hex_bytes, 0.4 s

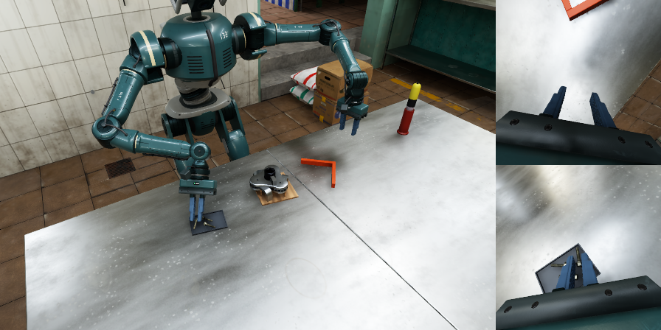R -186 771 721, -8 75 -65, -99 1 13, 13. L 380 714 1127, 0 100 1, -65 0 76, 46. Base. Camera 806, -2 62 79, 100 3 0

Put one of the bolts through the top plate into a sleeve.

8045F34EA8724BBB04FFE800800800800800800959800800800
